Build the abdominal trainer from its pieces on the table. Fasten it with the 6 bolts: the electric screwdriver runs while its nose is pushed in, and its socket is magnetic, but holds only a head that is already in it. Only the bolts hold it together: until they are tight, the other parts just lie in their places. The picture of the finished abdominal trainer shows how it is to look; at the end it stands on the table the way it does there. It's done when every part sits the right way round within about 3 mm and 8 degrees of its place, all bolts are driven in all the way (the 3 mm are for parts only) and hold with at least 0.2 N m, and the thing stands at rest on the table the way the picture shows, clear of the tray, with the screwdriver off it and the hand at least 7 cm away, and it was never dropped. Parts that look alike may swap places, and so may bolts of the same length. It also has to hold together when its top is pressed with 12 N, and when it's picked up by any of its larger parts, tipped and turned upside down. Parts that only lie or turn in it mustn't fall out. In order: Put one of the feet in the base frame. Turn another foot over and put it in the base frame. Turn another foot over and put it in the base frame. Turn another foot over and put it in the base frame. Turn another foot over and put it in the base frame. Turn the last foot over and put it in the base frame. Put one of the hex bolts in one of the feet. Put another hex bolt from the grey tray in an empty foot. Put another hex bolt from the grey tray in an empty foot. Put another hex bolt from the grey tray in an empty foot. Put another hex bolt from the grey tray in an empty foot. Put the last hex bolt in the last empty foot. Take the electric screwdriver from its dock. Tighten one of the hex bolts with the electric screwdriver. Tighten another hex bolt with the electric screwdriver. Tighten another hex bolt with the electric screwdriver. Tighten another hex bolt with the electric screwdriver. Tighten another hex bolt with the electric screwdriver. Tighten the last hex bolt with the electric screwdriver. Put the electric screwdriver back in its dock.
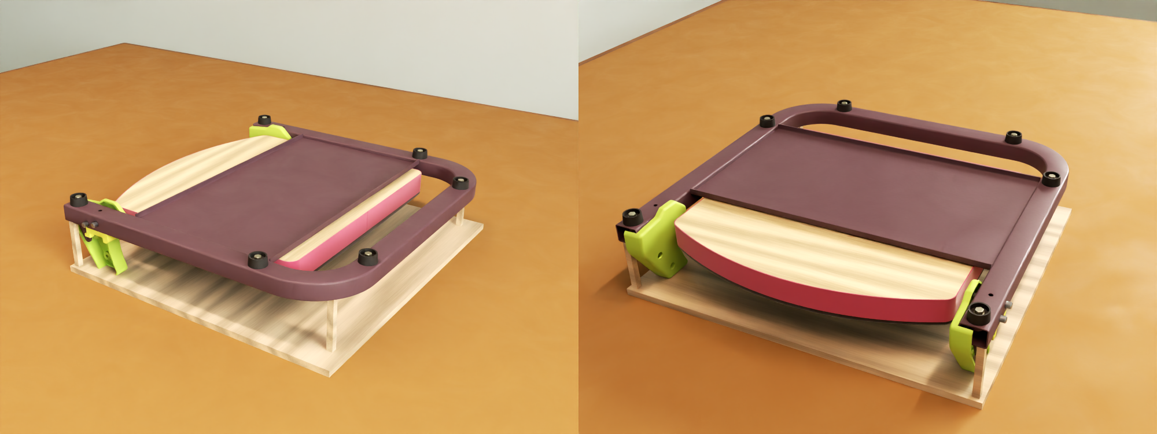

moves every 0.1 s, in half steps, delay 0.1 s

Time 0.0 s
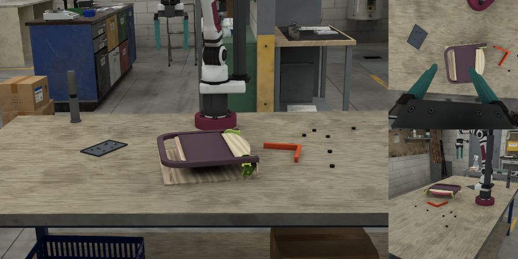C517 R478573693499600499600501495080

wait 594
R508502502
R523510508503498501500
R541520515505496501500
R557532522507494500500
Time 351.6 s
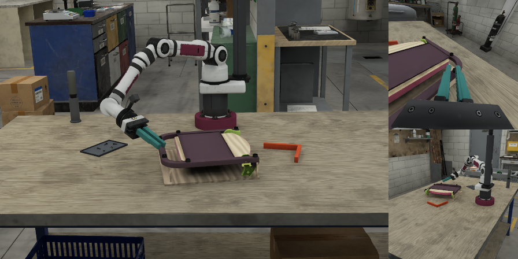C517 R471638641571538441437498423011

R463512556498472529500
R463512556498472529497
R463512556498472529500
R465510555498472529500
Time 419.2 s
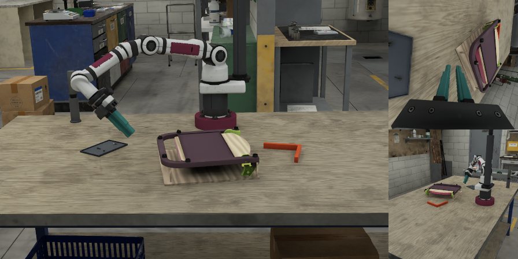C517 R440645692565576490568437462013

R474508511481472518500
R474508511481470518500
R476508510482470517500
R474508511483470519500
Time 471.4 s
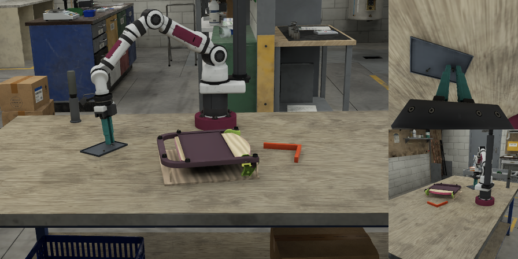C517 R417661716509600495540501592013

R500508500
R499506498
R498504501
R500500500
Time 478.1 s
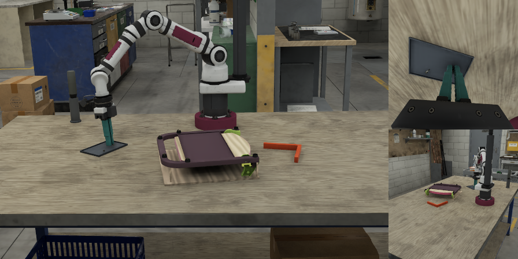C517 R417662716509600495540501592006

R503464498501500502500
R512456493502502503500
R529448483503502510500
R548444475507504517500
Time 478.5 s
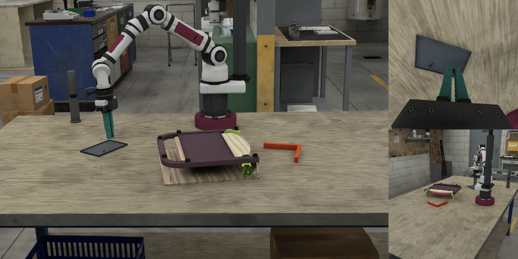C517 R418654715506600496541502591006

R564446467510506522500
R575454466511506523500
R579462465511506523500
R581470469510506522500
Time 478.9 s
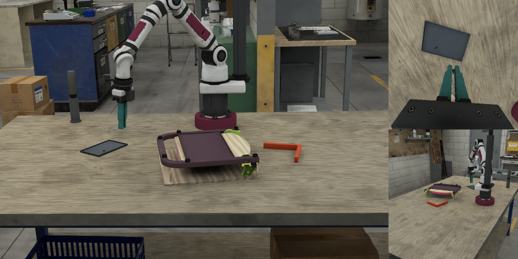C517 R432644709489599503544503590006

R584476474511506523500
R587478479512506525500
R592476479512506525500
R595474480512508525500
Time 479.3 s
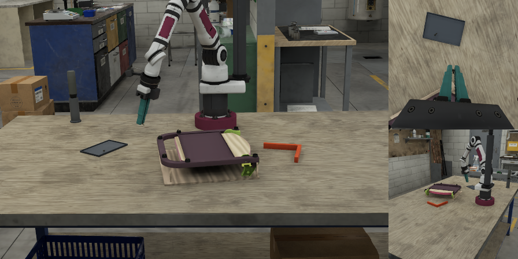C517 R449638704471595511547504588006

R597476480513508527500
R601482483514508529500
R603484486513508530500
R606486491513508530500
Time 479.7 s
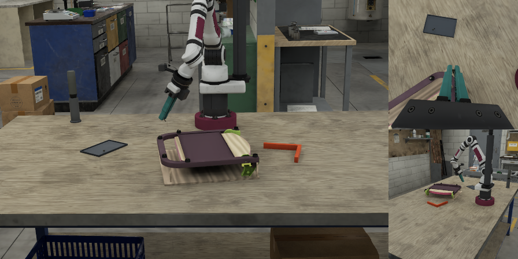C517 R469633700452585522550506586006

R605484497514508529500
R602484501514508529500
R603488502514508529500
R607492505515510530500
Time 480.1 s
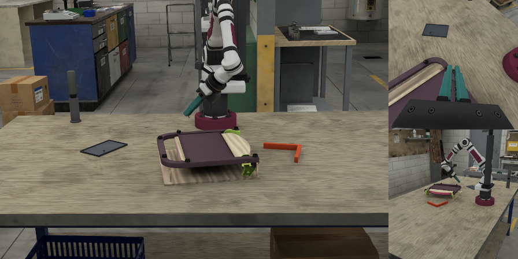C517 R490629699437571531553510584006

R610494510515510533500
R609496513515510533500
R604502516514508531500
R593510517513508530500
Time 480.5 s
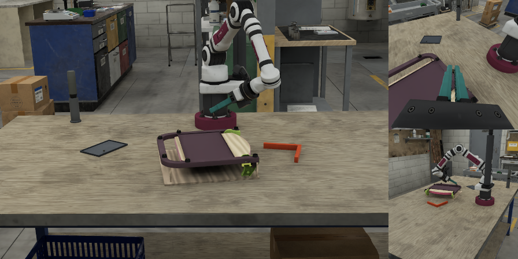C517 R512627701424550542555514582006

R578520519512508525500
R563528517509508520500
R542534513506506515500
R526538508
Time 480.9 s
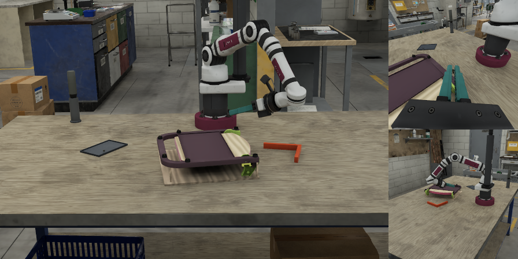C517 R526631704419533548556518581006

R512536505502502503500
R504528502
R501516502
hold
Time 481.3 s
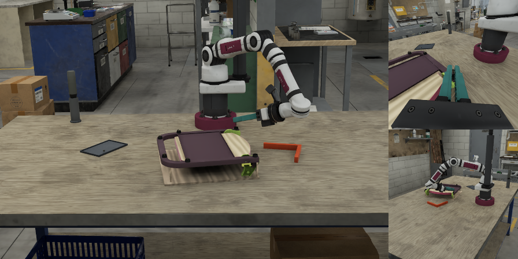C517 R529638705419530550556518581006

hold
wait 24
R500502500
hold
hold
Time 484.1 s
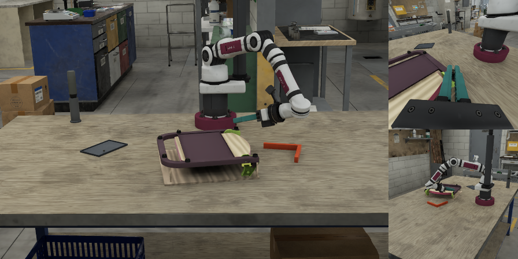C517 R529638705419530550556518581006

R500502500
hold
R500502500
hold
R500502500
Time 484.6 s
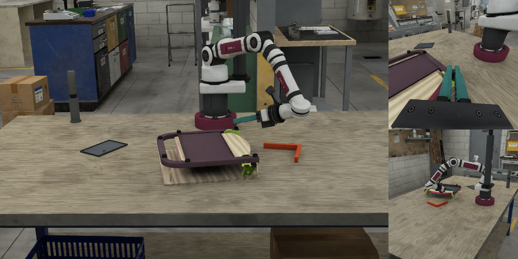C517 R529638705419530550556518581006

hold
R500502500
R500502500
R500502500
R500502500
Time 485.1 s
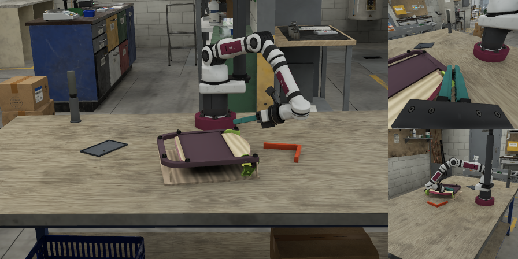C517 R529639705419530550556518581006

hold
R500502500
hold
R500502500
R500502500
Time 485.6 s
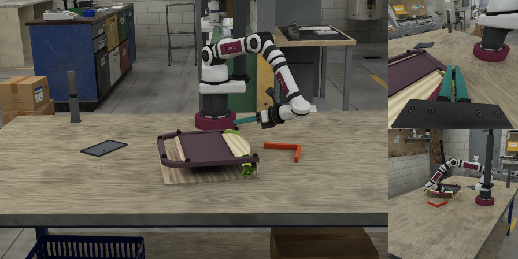C517 R529639706419530550556518581006

hold
R500502500
hold
R500502500
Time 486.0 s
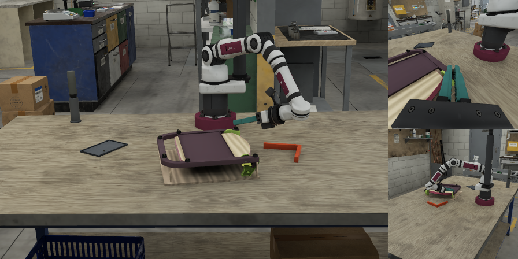C517 R529640706419530550556518581006

hold
R500502500
hold
R500502500
hold
R500502500
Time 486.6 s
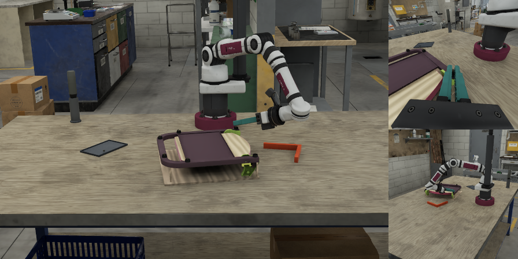C517 R529640706419530550556518581006

hold
R500502500
hold
hold
hold
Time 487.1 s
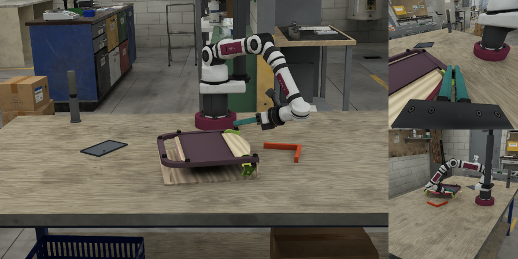C517 R529640706419530550556519581006

hold
hold
hold
hold
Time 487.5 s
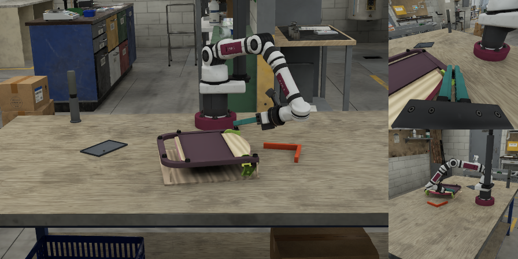C517 R529640706419530550556519581006

hold
hold
hold
hold
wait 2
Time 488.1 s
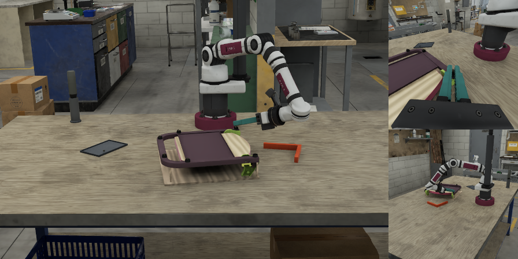C517 R529640706419530550556519581006

hold
hold
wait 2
R501502502
hold
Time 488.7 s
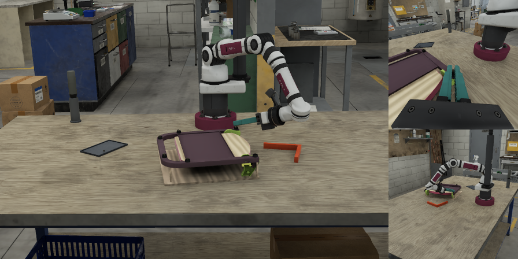C517 R529640706419530550556519581006

R503502501
hold
hold
R500502500
